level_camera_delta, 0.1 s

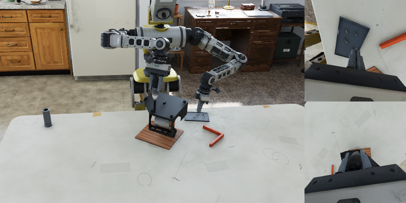R 33 702 1363, -13 94 -32, -92 0 39, 30. L 302 970 1620, -15 99 0, 6 1 -100, 2. Base. Camera 1037, 1 49 87, 100 -3 0

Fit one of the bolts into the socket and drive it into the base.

R499505500500500500470 L495467492493542516499
